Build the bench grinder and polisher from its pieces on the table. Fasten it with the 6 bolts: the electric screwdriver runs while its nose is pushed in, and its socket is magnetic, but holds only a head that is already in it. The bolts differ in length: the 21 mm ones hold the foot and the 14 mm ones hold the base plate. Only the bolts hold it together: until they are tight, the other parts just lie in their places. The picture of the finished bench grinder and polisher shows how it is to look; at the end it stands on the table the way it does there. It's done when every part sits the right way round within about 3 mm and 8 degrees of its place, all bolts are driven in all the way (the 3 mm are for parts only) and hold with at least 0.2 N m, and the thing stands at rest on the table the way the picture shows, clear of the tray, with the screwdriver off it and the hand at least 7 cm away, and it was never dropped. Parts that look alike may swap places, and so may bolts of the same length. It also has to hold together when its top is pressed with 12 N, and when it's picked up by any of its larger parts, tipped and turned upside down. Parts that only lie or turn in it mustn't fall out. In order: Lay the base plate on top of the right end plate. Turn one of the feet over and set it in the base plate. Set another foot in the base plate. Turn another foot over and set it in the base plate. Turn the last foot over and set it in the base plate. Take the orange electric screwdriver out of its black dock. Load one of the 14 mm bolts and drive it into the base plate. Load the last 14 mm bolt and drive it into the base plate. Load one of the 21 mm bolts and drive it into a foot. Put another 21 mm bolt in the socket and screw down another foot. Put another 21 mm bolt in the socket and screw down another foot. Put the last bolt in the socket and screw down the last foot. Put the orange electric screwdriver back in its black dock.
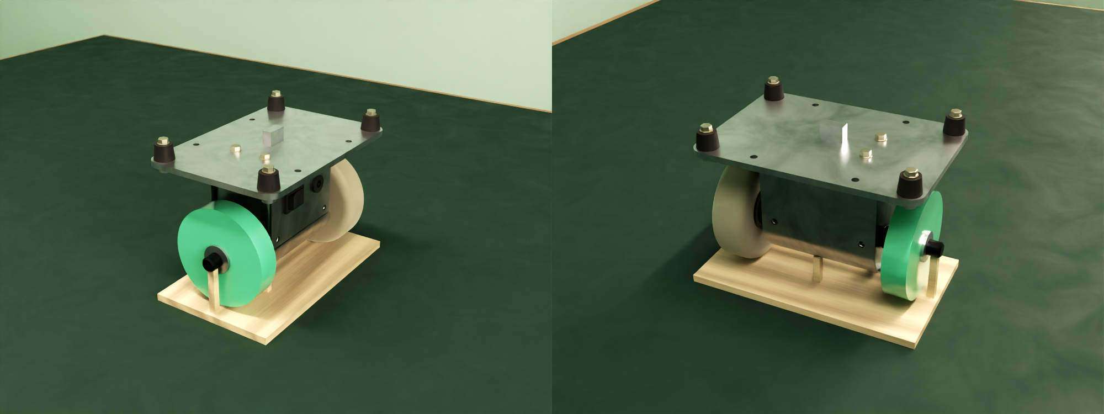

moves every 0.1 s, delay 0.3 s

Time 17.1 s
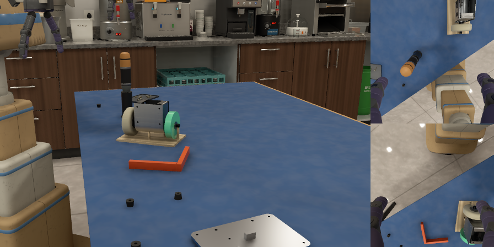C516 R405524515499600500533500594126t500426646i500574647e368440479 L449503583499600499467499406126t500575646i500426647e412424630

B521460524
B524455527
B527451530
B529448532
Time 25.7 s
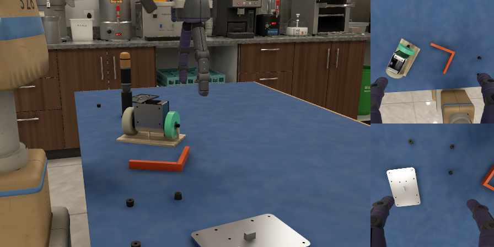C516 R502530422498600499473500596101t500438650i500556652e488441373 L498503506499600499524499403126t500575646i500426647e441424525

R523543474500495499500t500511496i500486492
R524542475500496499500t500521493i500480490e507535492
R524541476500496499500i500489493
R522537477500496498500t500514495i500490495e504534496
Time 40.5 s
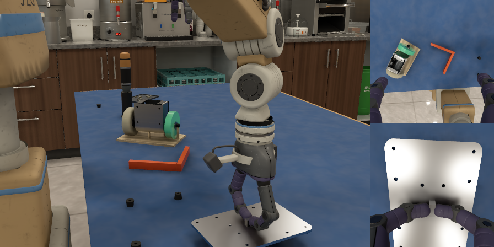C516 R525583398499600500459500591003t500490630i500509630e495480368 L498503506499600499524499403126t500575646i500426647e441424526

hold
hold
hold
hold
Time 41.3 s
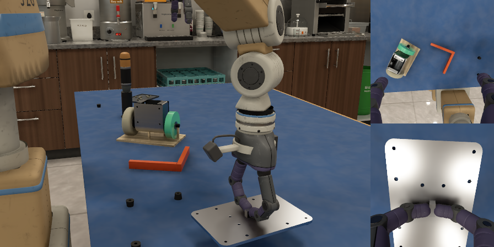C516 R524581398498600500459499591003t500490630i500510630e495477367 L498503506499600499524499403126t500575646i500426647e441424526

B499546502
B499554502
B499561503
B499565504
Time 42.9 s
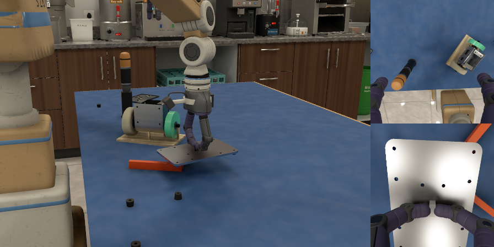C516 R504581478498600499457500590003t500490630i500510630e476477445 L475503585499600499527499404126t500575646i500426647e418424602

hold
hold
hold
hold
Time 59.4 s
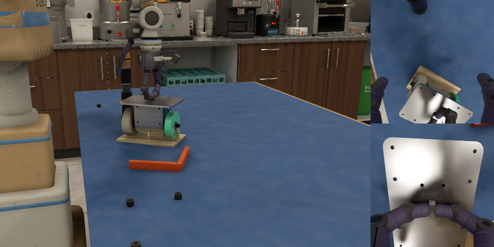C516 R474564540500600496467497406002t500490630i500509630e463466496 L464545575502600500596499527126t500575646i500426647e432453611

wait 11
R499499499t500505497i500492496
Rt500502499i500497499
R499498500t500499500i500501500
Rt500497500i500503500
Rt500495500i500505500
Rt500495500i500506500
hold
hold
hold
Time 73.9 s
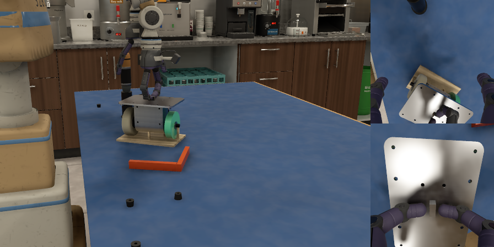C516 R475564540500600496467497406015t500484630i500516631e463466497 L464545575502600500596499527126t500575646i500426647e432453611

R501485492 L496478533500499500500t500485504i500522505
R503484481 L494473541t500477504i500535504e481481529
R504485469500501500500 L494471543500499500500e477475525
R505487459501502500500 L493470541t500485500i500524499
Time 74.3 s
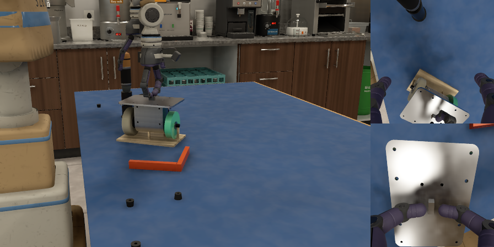C516 R475561540500600496467497406015t500484630i500516631e463465496 L463541582502600500596498527120t500569648i500433648e430451615

R507488452501502500500 L490472540501499501500t500491498i500512497
R507488450500502501500 L483480540501499501500t500505496i500487495
R507487449500502501500 L476488543t500503496i500484496
R506487451500502500500 L470495543500499500500t500508497i500481497e468498530
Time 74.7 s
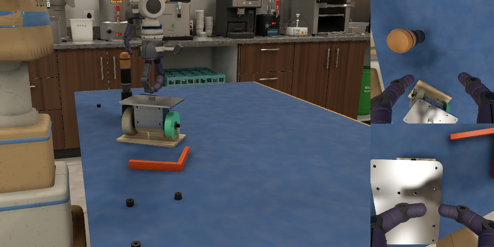C516 R477555526501600498466498406015t500484630i500516631e469459483 L461529600502600499596498529062t500545651i500467651e420442628

R506487451500502500500 L468498543500498500500t500499499i500494499
R506486452500502500500 L469500541
R506487452500502500500 L469503539501499501500t500494500i500505500
R505490458500502500500 L471513531501499501500t500495500
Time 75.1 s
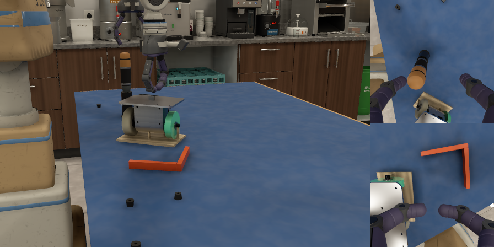C516 R481550505501600498463499407015t500484630i500516631e474454462 L450525619502600499595498530081t500550646i500452647e406439641

R505492464500502501500e492494470 L472525524t500496500i500505500
R503494476 L473537517i500505500
R501496488 L475544513501499500500t500492500i500510500e488523512
L476547512t500496500i500505500
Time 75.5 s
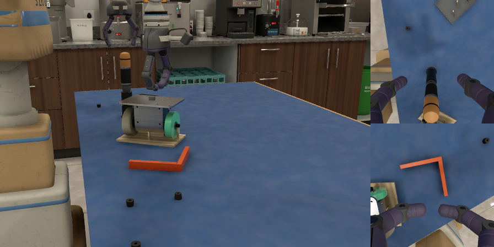C516 R483546486501600499460500408015t500484630i500516631e472450442 L438529634502600499595498532072t500544646i500456647e391443652

L475546512500499500500t500490500i500510500e486532512
L475545511500498500500t500495500i500505500e484537511
L476543509t500489500i500511500e483536509
L476542508t500496499i500506499
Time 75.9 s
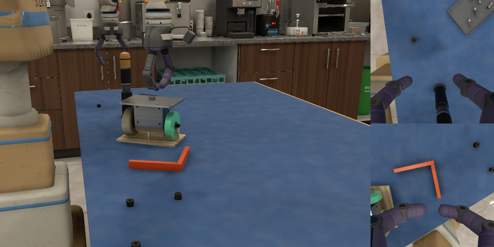C516 R484545482500600499460499408015t500484630i500516631e470449437 L427549640501600500594499533059t500539646i500463647e384454658

L476540508501499499500t500489497i500516496e483526504
R499500498e502500501 L476538508t500482494i500526491
L481530507500499499500t500483495i500524492e487518501
L489518504t500483495i500522491
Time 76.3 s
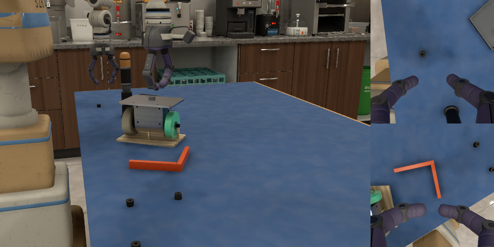C516 R484545482500600499460499408015t500484630i500516631e470449437 L418565644501600499594499534041t500529646i500472647e377468662

L494508501t500489498i500513496
L499499500t500511506i500482509
Lt500512505i500481508
hold
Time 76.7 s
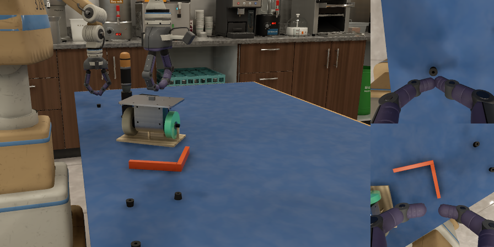C516 R484545482500600499460499408015t500484630i500516631e469450437 L411579647501600500593499536000t500510641i500498638e372476663

hold
hold
hold
hold
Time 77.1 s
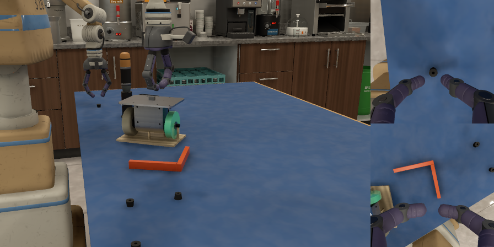C516 R484545482500600499460499408015t500484630i500516631e469449437 L410579647502600500593498536022t500520646i500482646e371476663

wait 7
L499499498502501500500
L500500498504502500500
L500503497511504502500e522506497
L499506494521507504500
L500509492528511506500
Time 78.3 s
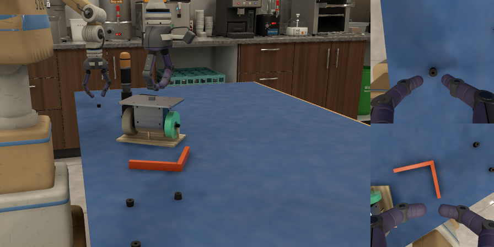C516 R484545482500600499460499408015t500484630i500516631e469449437 L410580647502600501594498535026t500522646i500479646e371476663

L502509492532512508500e596524454
L503509493531512508500e594531437
L503510493525510506500e573531433
L501512496517506504500e547524445
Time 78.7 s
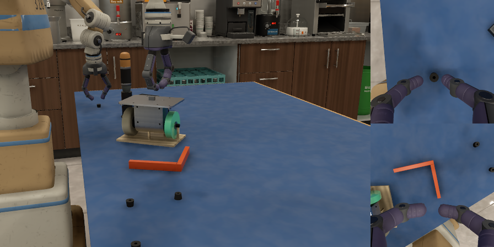C516 R484545482500600499460499408015t500484630i500516631e469450437 L410582646498598521596496527026t500522646i500479646e389480659

L500511498509503502500
L500509499e510507483
L499505500
L499502500
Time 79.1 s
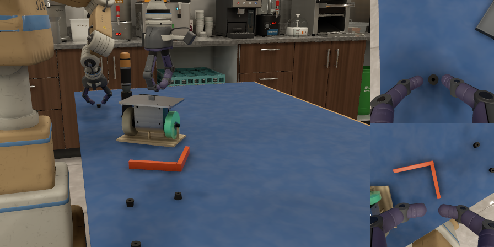C516 R484545481500600499460499408015t500484630i500516631e469450437 L412587644495581558599499510026t500522646i500479646e419492635

hold
Le502499497
hold
hold
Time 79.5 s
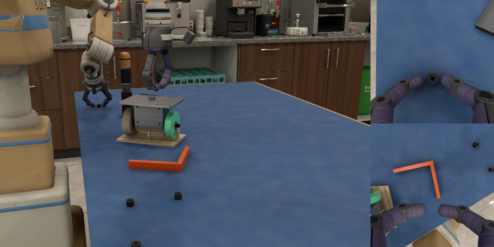C516 R484545481500600499460499408015t500484630i500516631e469450437 L412589644495579561600499509026t500521646i500479646e422494630

L499502500t500501501i500501501
hold
hold
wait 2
Lt500502500
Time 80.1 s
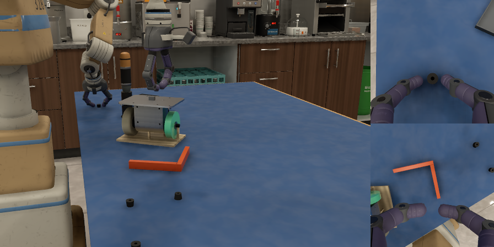C516 R484545481500600499460499408015t500484630i500516631e469450437 L412589644495579561600499509026t500521646i500479647e423493629

L499501501
L500501502
L500500502
L500499502t500501501i500501500
L499499501
Lt500495500i500506500
Lt500494500
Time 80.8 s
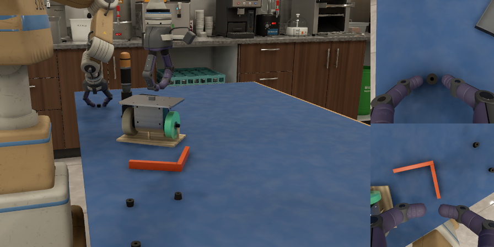C516 R484545481500600499460499408015t500484630i500516631e469450437 L412588644495579561600500509027t500522646i500479647e423493630

Lt500494500i500506500
Lt500494500i500506500
Lt500494500i500506500
Lt500493499i500506499
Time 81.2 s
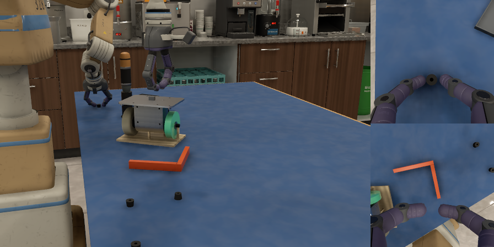C516 R484545481500600499460499408015t500484630i500516631e469449437 L412588644495579561600499509020t500519646i500483647e423492630

Lt500496498i500506498
Li500506497
hold
L499499500t500496498
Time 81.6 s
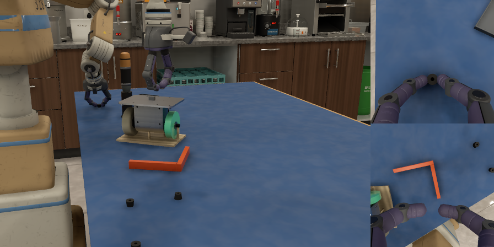C516 R484545481500600499460499408015t500484630i500516631e469449437 L412588644495579561600499509012t500515647i500486648e423492630

hold
Le490509510
hold
hold
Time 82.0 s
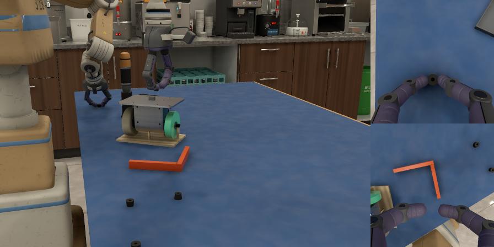C516 R484545482500600499460499408015t500484630i500516631e469449437 L412588644495579560600499509012t500515646i500487647e423492630

L500496500
L499494500
L499492500495500500500
L498492501490499499500
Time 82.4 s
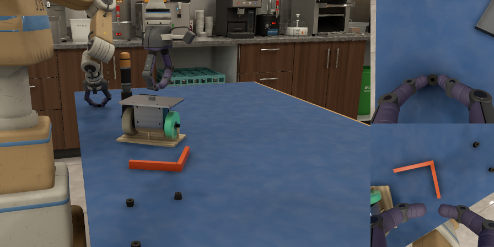C516 R484545482500600499460499408015t500484630i500516631e469450436 L412588644495580560600499509012t500515646i500487647e420495633

L498492503483499498500e468469541
L498493503478500498500e446469552
L499496502471500497500e417479557
L500498503467500496500e403491548
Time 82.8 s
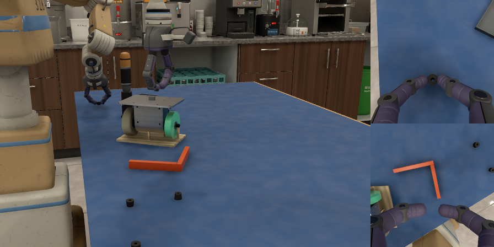C516 R484545481500600499460499408015t500484630i500516631e469450437 L412586645495585552599500510012t500515646i500487647e417490638

L499499506462500495500
L499499507458500495500
L501500506457500494500
L501500506459500493500
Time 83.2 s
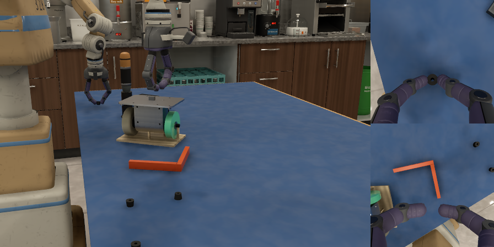C516 R484545482500600499460499408015t500484630i500516631e469450436 L412586645498599513599500511012t500515646i500487647e387481659

L500502505465500494500
L499504504470500496500
L499505502477499497500t500497499
L499505501483499497500
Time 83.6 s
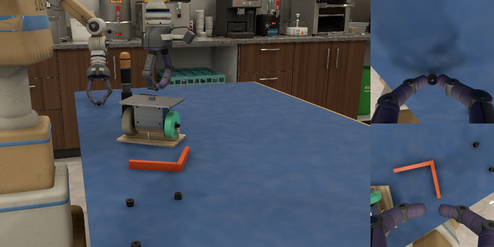C516 R484545482500600499460499409015t500484630i500516631e469450437 L412587647504592462599500511011t500515646i500487647e371482663

L498503499490500498500
hold
Lt500499500i500502499
Lt500501500i500499500
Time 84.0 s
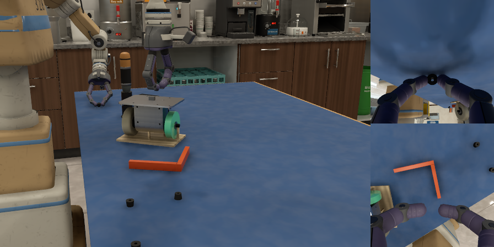C516 R484545482500600499460499408015t500484630i500516631e469450436 L412590648509572431599498511011t500515646i500487647e380492659

Lt500503500i500497500
Lt500505500i500495500
Lt500506500i500493500
Lt500503500
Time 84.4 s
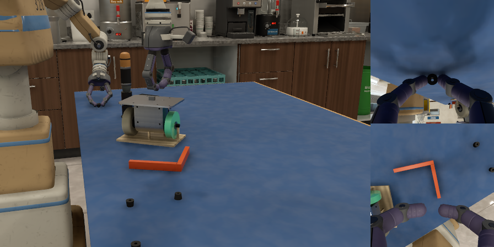C516 R484545482500600499460499408015t500484630i500516631e469450436 L412591648509570430599498511013t500516646i500486647e382494658

Li500497500
hold
L499498499504500501500
L500496497509500501500
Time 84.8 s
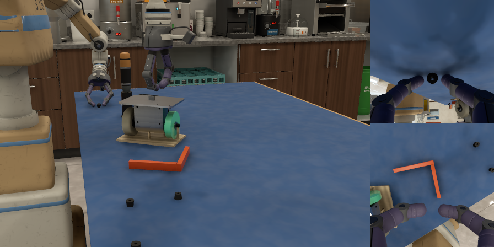C516 R484545482500600499460499408015t500484630i500516631e469450437 L412591648509571430599498511025t500521646i500479647e382494658

L500494495516500502500
L499494495521500502500
L500494494528500503500
L500496492534500504500
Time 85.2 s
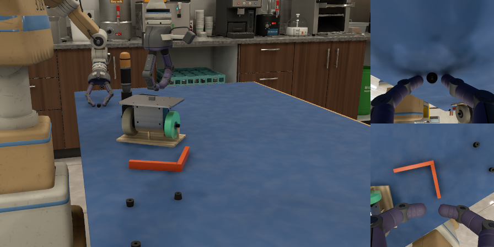C516 R484545482500600499460499408015t500484630i500516631e469450437 L412590648508575434599498511025t500521646i500479647e379491660

L500497491539501505500
L500498491542501505500
L501498492543500505500
L501499492541500504500e586519470
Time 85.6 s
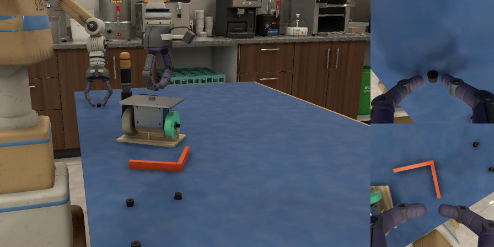C516 R484545482500600499460499409015t500484630i500516631e469450436 L412589646504597474599499511025t500521646i500479647e369482663

L502501493535501503500
L502502493530501503500e584526442
L500503494524500503500e570520438
L500502496519500502500e554513442
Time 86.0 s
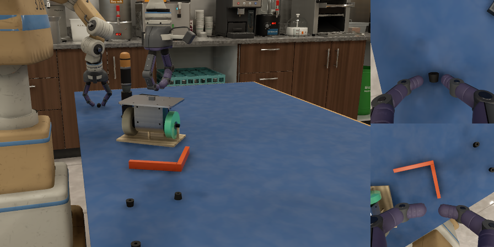C516 R484545482500600499460499408015t500484630i500516631e469450437 L412587644498595532599499511025t500521646i500479647e390486657

L500502498512500502500e531508460
hold
hold
hold
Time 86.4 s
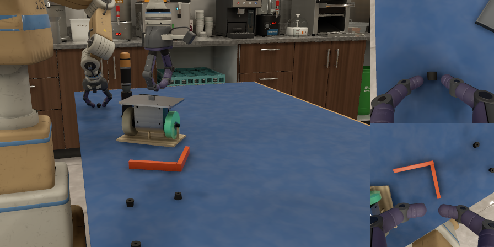C516 R484545481500600499460499408015t500484630i500516631e469449437 L412588642495581558600499510025t500521646i500479647e418494635

L498499500
Lt500501500
hold
hold
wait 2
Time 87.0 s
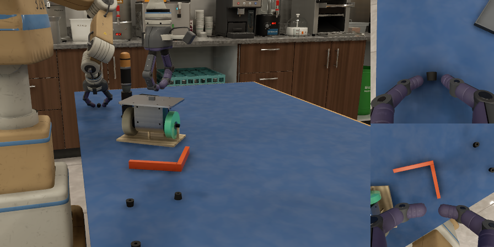C516 R484545482500600499460499408015t500484630i500516631e469449437 L412588642494579561600500510026t500522646i500479647e421495630

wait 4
L499500502
L498501504
L498500504
L498499502
hold
Lt500496500i500505500
hold
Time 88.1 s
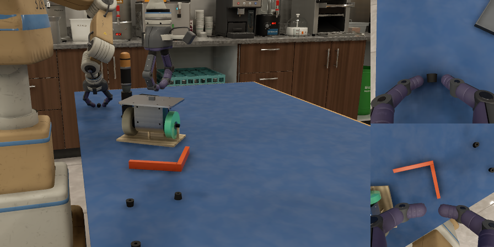C516 R484545481500600499460499408015t500484630i500516631e469449437 L412589643494579561600500510025t500521646i500480646e421495631

Lt500495500i500505500
Lt500495500i500505500
Lt500495500i500505500
Lt500495500i500505500
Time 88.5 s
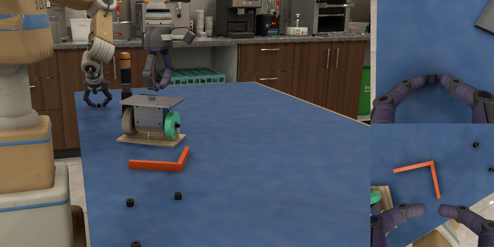C516 R484545482500600499460499408015t500484630i500516631e469449437 L412588643494579561600500510022t500520646i500481647e421495631

Lt500495500i500505500
Lt500497499i500504498
Lt500497498i500505497
Lt500494498i500507497
